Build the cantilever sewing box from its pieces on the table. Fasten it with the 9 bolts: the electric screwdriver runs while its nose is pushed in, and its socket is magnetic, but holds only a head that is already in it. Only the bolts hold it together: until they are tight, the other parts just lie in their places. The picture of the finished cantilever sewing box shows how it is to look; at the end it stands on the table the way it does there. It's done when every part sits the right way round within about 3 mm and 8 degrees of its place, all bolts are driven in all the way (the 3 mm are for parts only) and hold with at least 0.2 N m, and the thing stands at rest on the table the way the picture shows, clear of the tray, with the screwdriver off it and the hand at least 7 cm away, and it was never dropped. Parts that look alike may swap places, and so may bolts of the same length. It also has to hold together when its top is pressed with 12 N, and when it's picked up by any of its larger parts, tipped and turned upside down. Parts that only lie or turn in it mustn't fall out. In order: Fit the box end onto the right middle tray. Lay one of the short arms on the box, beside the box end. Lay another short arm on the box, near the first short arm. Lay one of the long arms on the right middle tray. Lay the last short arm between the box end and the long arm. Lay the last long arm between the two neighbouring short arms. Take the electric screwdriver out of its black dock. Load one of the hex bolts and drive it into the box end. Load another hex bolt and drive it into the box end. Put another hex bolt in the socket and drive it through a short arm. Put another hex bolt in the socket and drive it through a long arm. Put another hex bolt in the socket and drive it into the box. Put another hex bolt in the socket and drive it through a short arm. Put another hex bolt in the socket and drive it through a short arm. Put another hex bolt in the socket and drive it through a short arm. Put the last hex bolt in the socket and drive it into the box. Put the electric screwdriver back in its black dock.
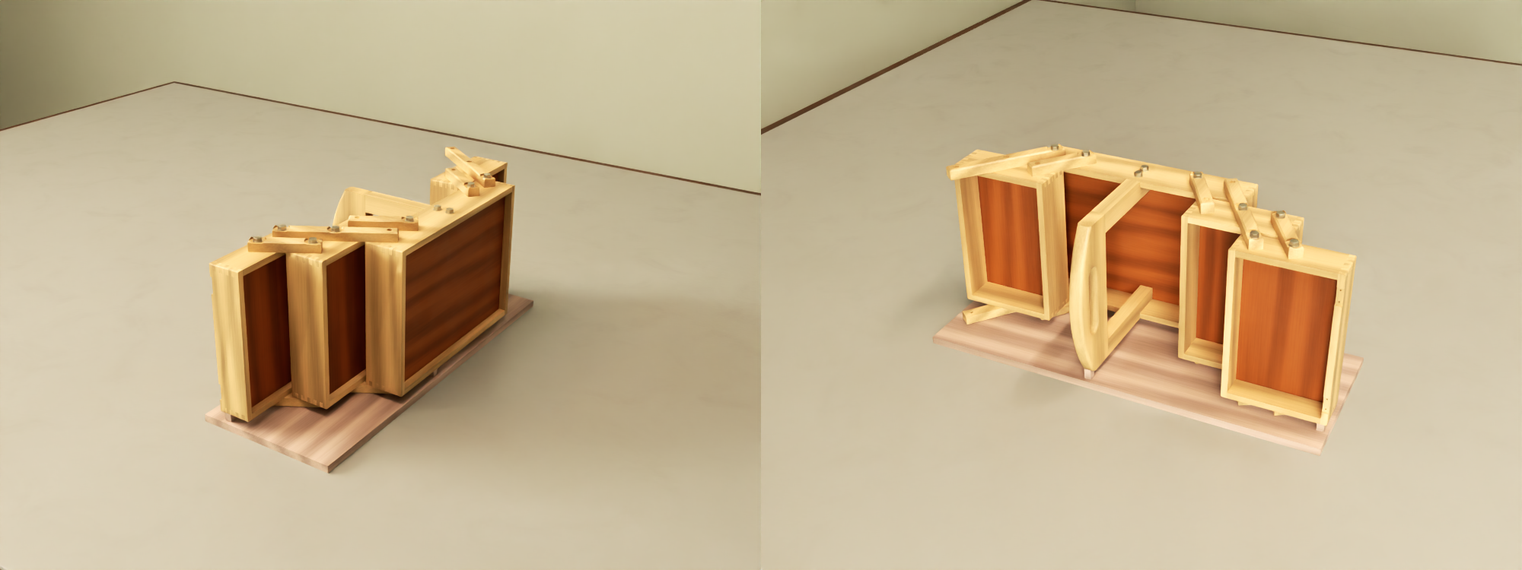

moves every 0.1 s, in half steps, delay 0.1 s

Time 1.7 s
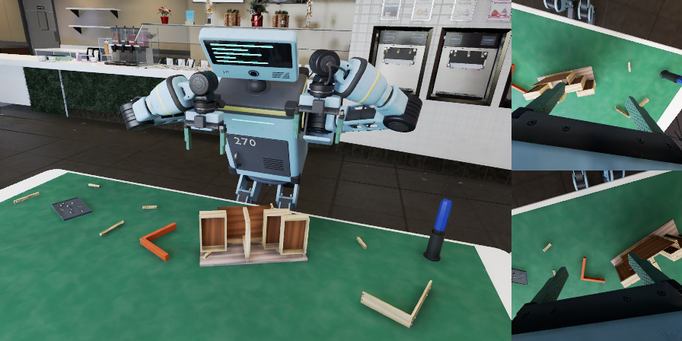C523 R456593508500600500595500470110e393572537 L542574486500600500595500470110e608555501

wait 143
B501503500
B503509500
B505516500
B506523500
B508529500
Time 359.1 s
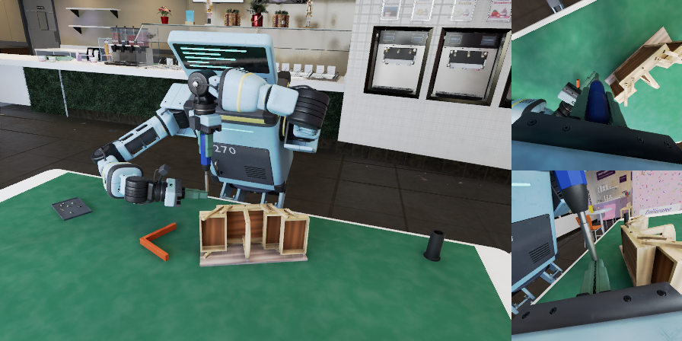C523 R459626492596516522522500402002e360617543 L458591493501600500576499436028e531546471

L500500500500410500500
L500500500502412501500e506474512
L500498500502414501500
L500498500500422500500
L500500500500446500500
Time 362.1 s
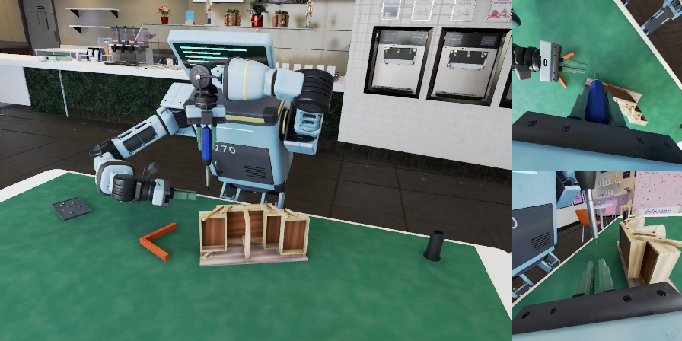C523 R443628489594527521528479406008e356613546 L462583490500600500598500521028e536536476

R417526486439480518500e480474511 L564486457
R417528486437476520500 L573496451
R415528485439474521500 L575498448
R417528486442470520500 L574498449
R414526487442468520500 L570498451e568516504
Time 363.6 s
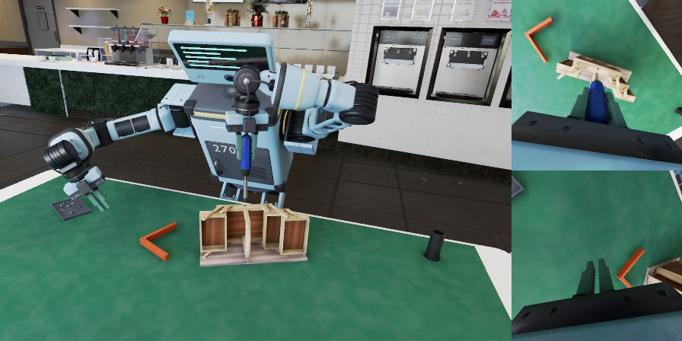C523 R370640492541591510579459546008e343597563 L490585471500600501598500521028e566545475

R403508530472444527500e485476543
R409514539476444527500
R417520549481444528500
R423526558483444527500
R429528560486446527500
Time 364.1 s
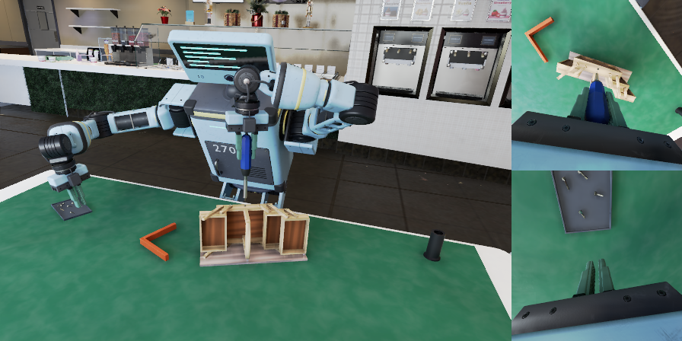C523 R346645503513599504549490586008e340592579 L490585471500600501598500521028e566545475

R438530554491452523500
R459530535494468515500
R480524515497484508500
R492512504
hold
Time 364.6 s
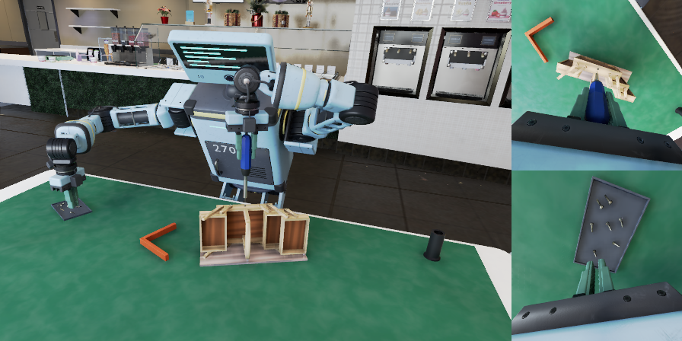C523 R336651511500600500526500597008e339590588 L490585471500600501598500521028e566545475

R500500500500500500500
R502500501
hold
hold
hold
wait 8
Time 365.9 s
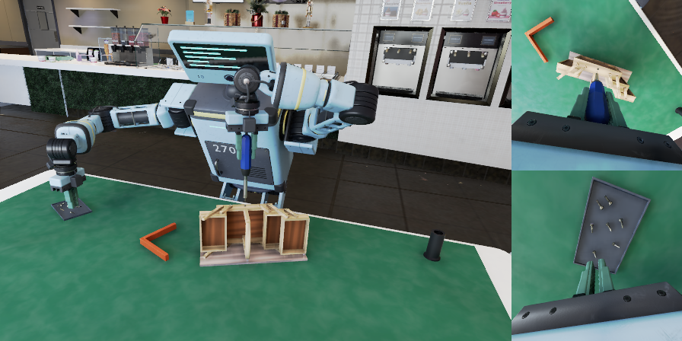C523 R336651511500600500526500597008e339590588 L490585471500600501598500521028e566545475

hold
hold
hold
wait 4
R500504500 L502502501
R500516500500496500500 L502510501
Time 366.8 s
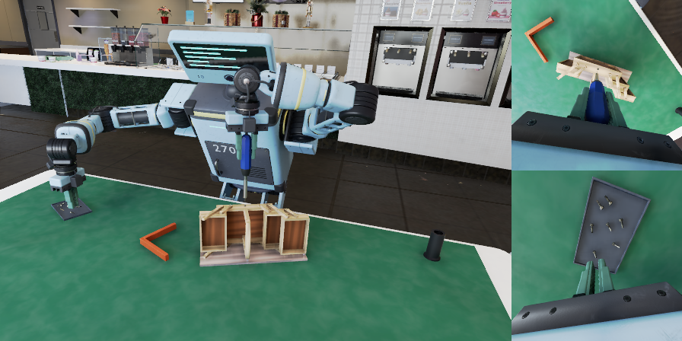C523 R336651511500600500526500597008e339590588 L490585471500600500598500521028e566545475

R499526502500492500500 L502516501
R497528500500494500500 L500518500
R498524499 L500516500
R500516500 L502512501
R500508500 L502506501
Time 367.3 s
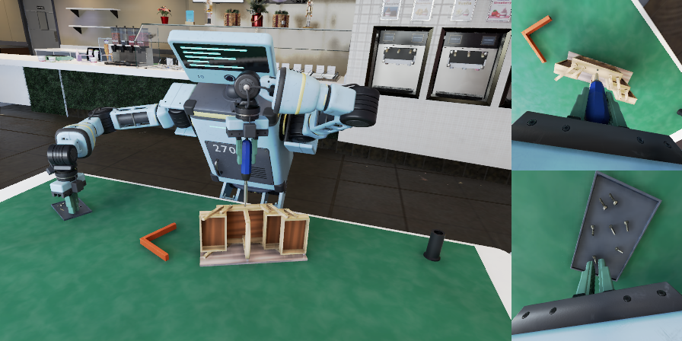C523 R336658511501600500522499597008e339591588 L490590471500600500598500521028e567547474

R500504500 L499504502
R500504500 L499502502
L500502500
L500504500
hold
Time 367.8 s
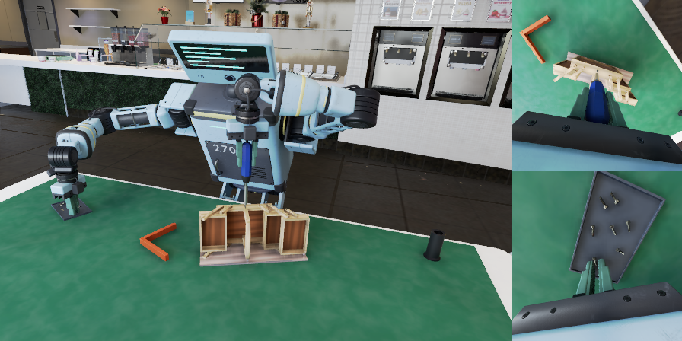C523 R336658511500600500522500597008e339592588 L490591471500600501598500521028e567547474

hold
hold
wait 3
L498502499
L500500500
L500500500
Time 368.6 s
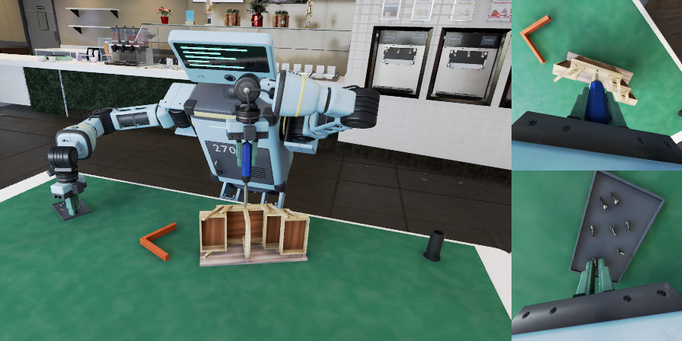C523 R336658511500600500522500597008e339592588 L490591471500600501598500521028e566547474

L501500498
hold
L500500497
L498500496
L497500498
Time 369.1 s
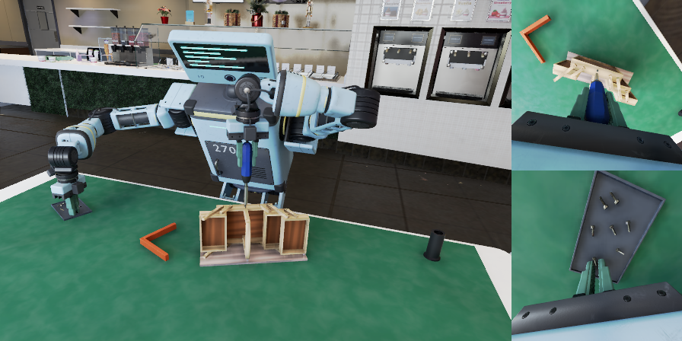C523 R336658511500600500522500597008e339592588 L490591471500600501598500521028e566548474

L497500500
L500500503
hold
hold
hold
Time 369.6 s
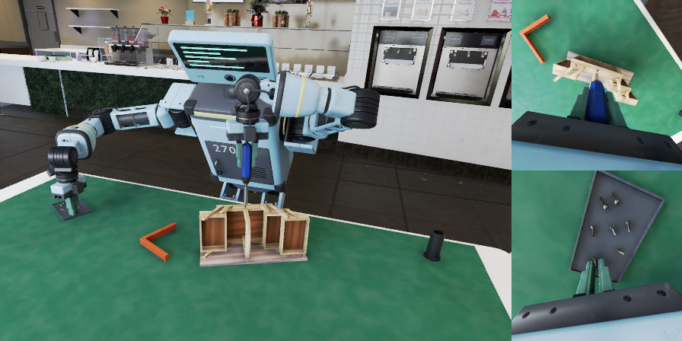C523 R336658511500600500522500597008e339592588 L490591471500600500598500521028e567548474

hold
hold
hold
hold
hold
L500500500
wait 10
R500504500500498500491
L499502502
L499506502
L499508502
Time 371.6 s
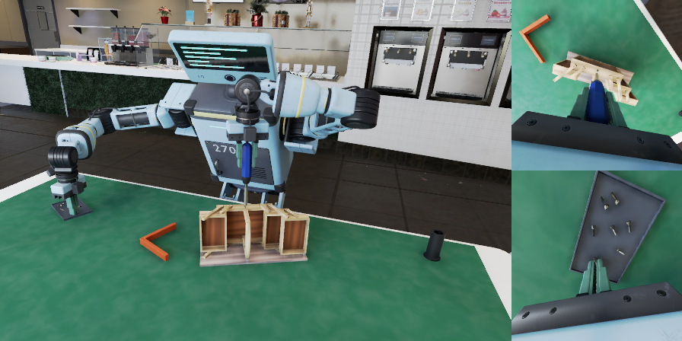C523 R336658511500600500522500598002e339592588 L490592471500600500598500521028e567548473

L499510502
L500510500
R500502500 L500512500
R500494500 L500512500
R503482500501502498500
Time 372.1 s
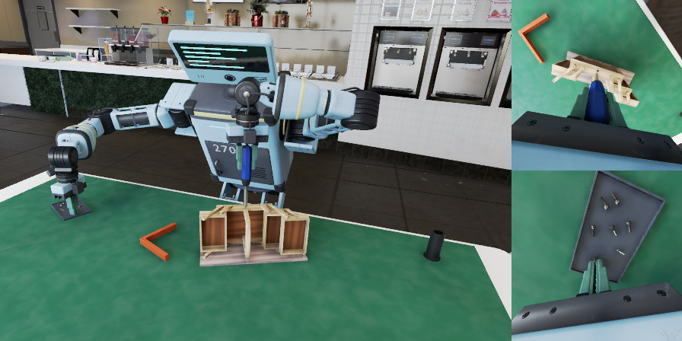C523 R336658511500600500521500598002e339591588 L490593471500600500598500521028e567549473

R517468493503512495500 L499510502
R537460485504524491500
R563462473507538483500e500502466 L500510500
R582468462512552476500 L500510500e502498501
R592472459516558474500
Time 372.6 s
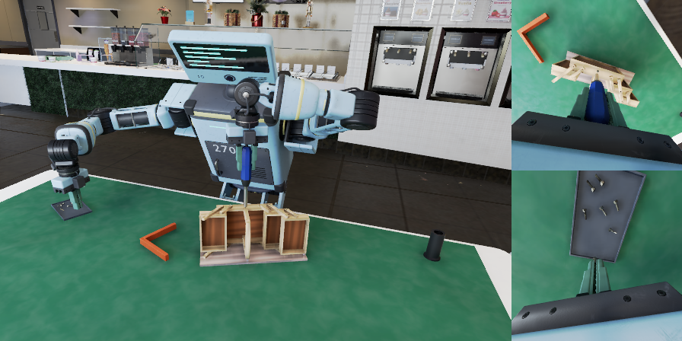C523 R348649506513599504547490588002e339592581 L490594471500600500598500521028e567549473

R596472460518560474500
R595472461521558473500
R595472461523556474500
R593472460527556475500 L500510500
R596472460532556476500
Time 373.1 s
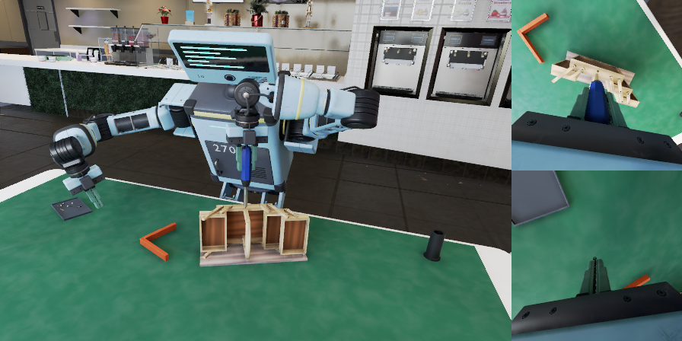C523 R372642497536593509578464552002e342597567 L490594471500600500598500521028e567548473

R593472460533554477500e517510444
R593470460536552479500
R593468460539550479500
R593468460541548480500
R593470460544548479500
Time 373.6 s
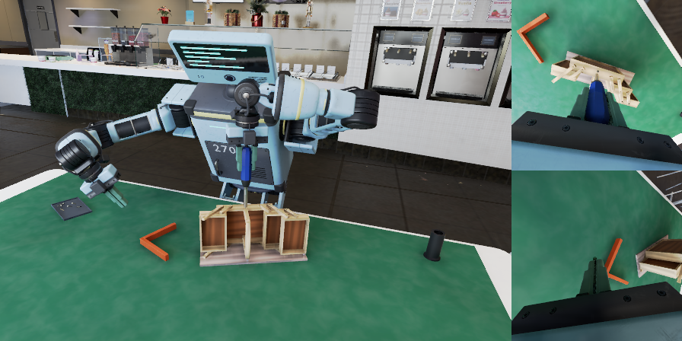C523 R400632485562577516579439489002e348600551 L490594471500600500598500521028e567548473

R593470460545546480500e528508449 L500510500
R593470460550542481500
R592468459551540482500
R592470459553536481500
R590474458554534482500e540508450
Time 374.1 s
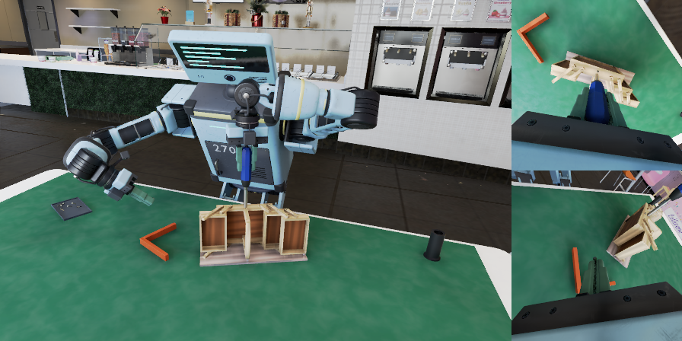C523 R423625475579559519556444439002e358603537 L490594471500600500598500521028e567548473

R589478460556532483500 L500510500
R589478460557528484500
R589478460560526483500
R586480460559522485500
R575488469548516487500
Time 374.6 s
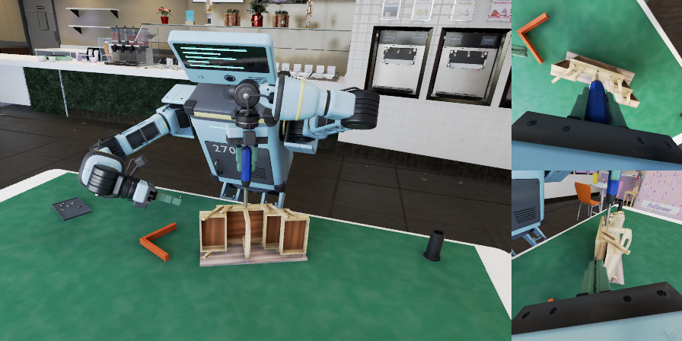C523 R447618465591534522529481406002e372606524 L490594471500600500598500521028e567549473

R561500482533512491500e534510480
R545514492518508495500 L499510502
R532524500
R521526505
R512518504 L500510500
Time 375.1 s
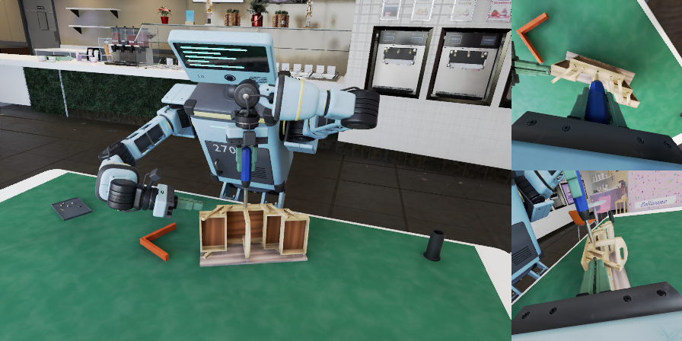C523 R461621462595524521522501402002e378610521 L490594471500600500598500521028e567548473

R506512502
R503508500
hold
L500510500
hold
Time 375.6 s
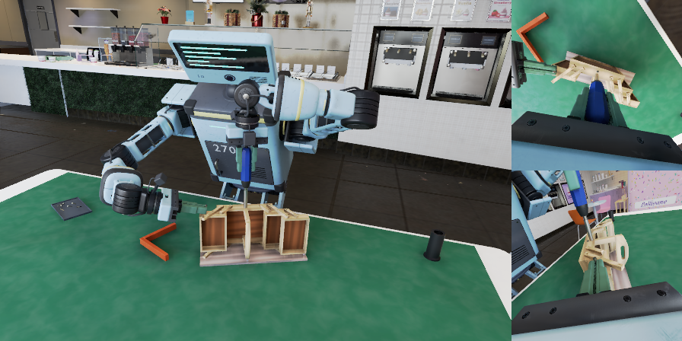C523 R462623462595524521522500402002e378611521 L490595471500600500598500521028e567549473

hold
L500510500
hold
hold
hold
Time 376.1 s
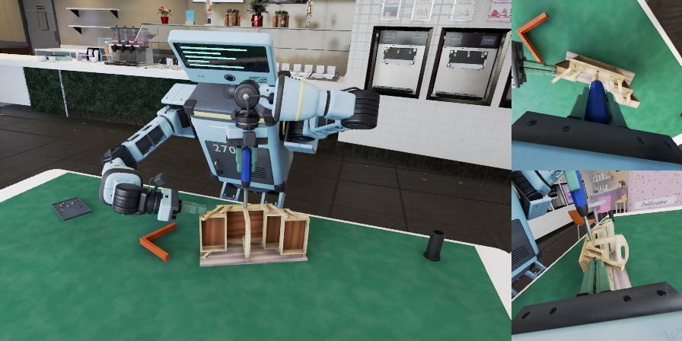C523 R462623462595524521522500402002e378611521 L490595471500600500598500521028e567549473

hold
hold
hold
hold
hold
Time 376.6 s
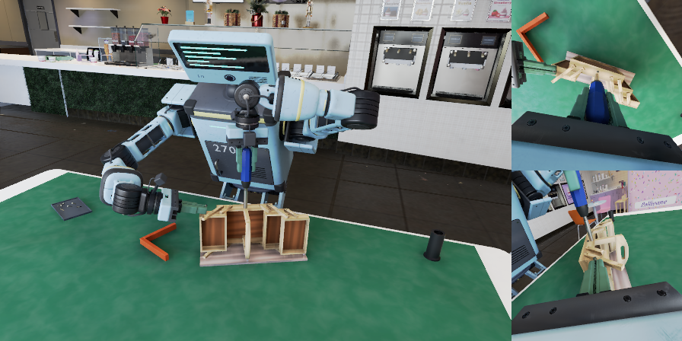C523 R462623462595524521522500402002e378611521 L490595471500600500598500521028e567549473

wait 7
L500504500
L500496500
L500488500
L499484502
L499470502
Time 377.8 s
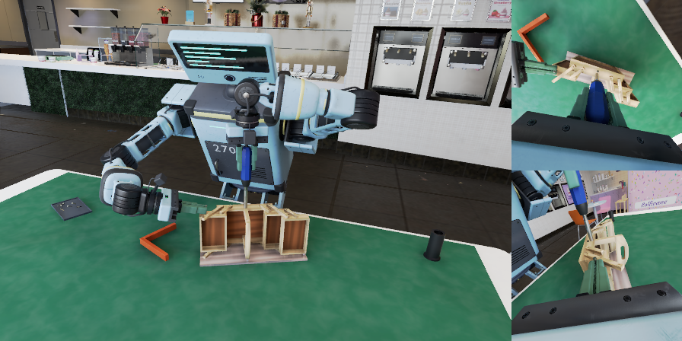C523 R462623462595524521522500402002e378611521 L490593471500600500598500521028e567548474

L497462500
R490492498 L484458509
R480480498500500500500 L469458520
R474474516 L450472533
R476484542501500496500 L435488545e436470501
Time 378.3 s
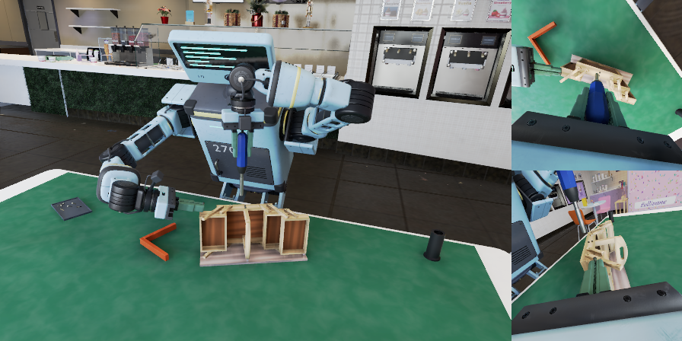C523 R459619463595524521522500402002e376609522 L484583475500600501598500521028e560542474

R486502569502500494500e449516549 L426496551
R498518587502500494500 L423498551
R505526594500500493500 L427498549
R508528593501498491500 L430500549
R508524576502498494500 L444500539
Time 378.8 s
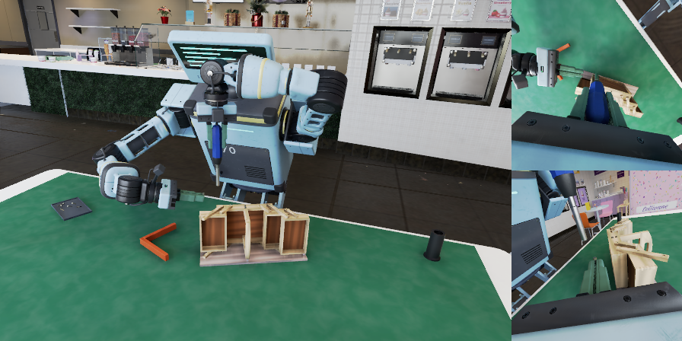C523 R458624485596518521522500402002e363617538 L464583489500600500598499521028e539537475

R505518552502500497500 L463498525
R503510527501500498500 L483498510
R501504508 L494498501
hold
hold
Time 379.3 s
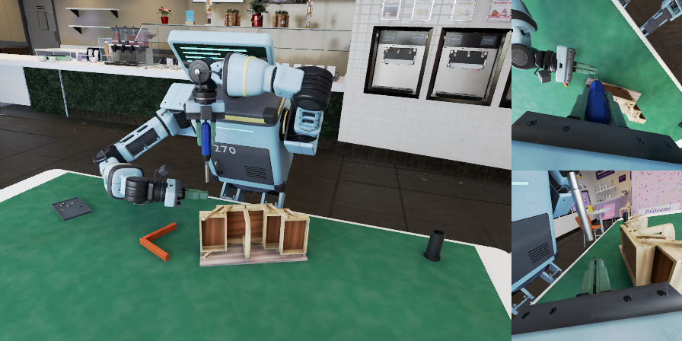C523 R459626492596516521522500402002e361619543 L459583492500600500598500521028e534536476

hold
hold
R500500500
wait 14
L499502502
L499512502
L499524502e501502498
L500528500
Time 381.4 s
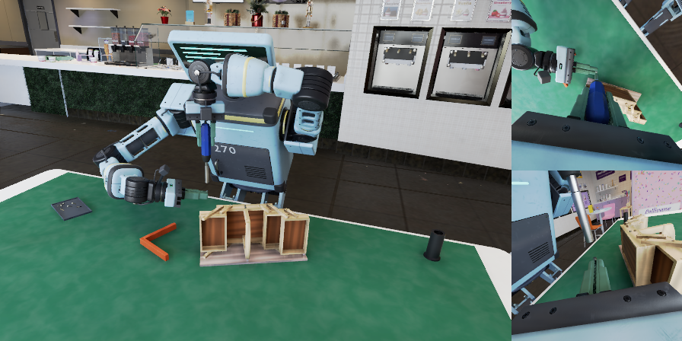C523 R459626492596516521522500402002e361619543 L459586492500600500598500521028e534537476

L499524502
L499518502
L500512500498502499500
L500508500498508499500
L500504500500518500500
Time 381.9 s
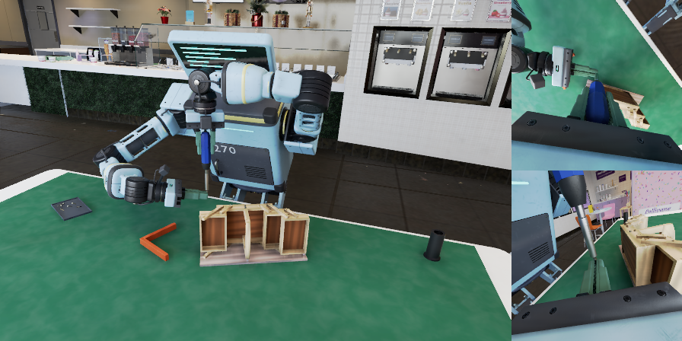C523 R459626492596516521522500402002e361619543 L458590492501600500598499520028e533538475

L499502502500530500500
L499500502500544500500
L500500503500558500500
R500498500 L502500501502566501500e500520490
L503500500502574501500
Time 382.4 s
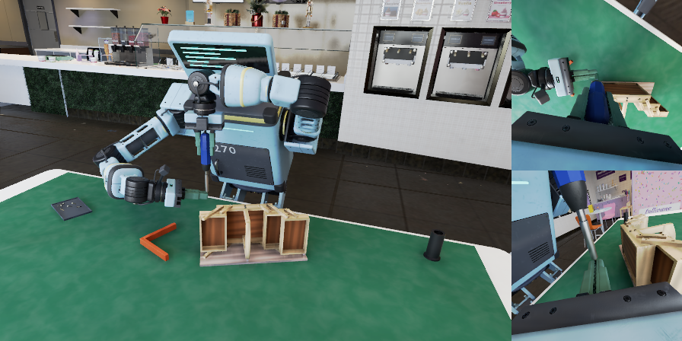C523 R459626492596517521522500402002e361619543 L458591493500600499598499481028e532543473

L502502497500578500500
L500502497500580500500e494522491
L498500499501582498500
L497500500500584500500
L499500502500582500500
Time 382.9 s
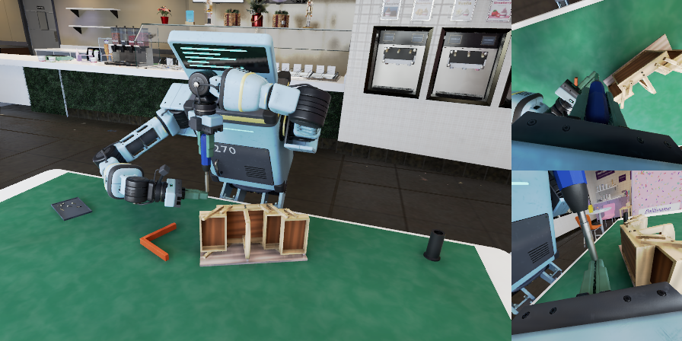C523 R459626492596516521522500402001e361619543 L458591492500600500559500419028e531550470

L502500501500572500500e495516494
L502500501500558500500
L500500500500532500500
hold
hold
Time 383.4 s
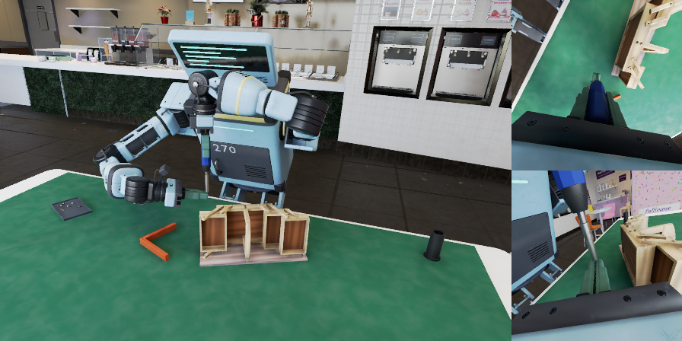C523 R459626492596517521522500402001e361619543 L458591492501600500513500401028e530553469

hold
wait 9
R500500500500500500514
R500500500500500500508
hold
hold
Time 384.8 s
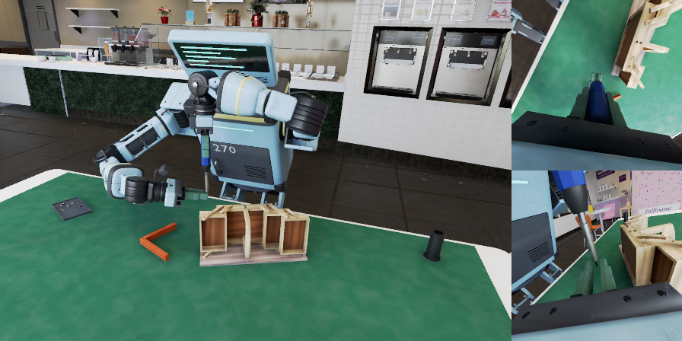C523 R459626492596516521522500402008e361619543 L458592492501600500513500401028e530553469

hold
R487498498 L500488500
R469496495497498500500 L500476500
R445500496485496504500 L507462497e509476508
R421506498468494507500e468474524 L520454492e527458514
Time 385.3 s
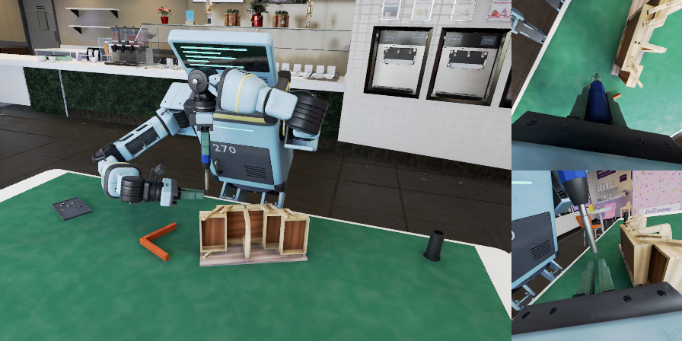C523 R452626491596519522523496403008e359617545 L459587492501600500513500401028e530550470

R407510504453490511500 L544462482e552464509
R404514509444484514500 L569478470
R404522509441480518500 L587492463
R404520509441478518500 L592496462e594516497
R403518510441474518500 L592498462
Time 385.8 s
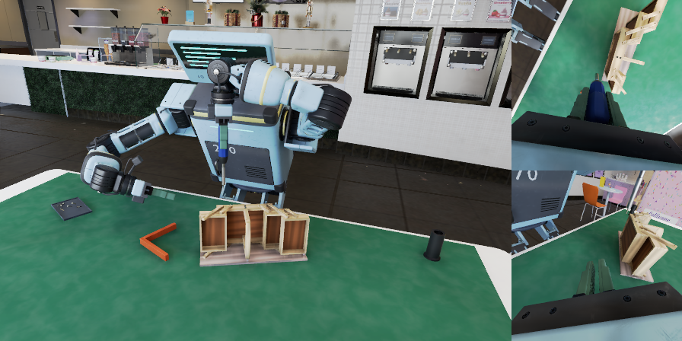C523 R424630493588544520542450424008e350610555 L480582483500600500513500401028e550548470

R403518510441470518500 L591498461e593512514
R402518507443468519500 L588500461e593502524
R402518507446466518500 L583500465
R401516506447462519500 L562502475
R401520506451460522500 L536508484
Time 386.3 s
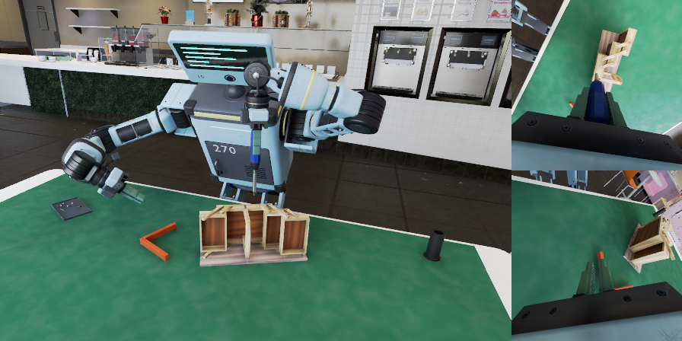C523 R397635495572567516569432474008e345605562 L501583474500600500513500401028e573552474

R402518512454456521500e486474524 L516506491
R405518524455454520500
R412518536456454521500
R416518544460452523500
R419518546462450523500
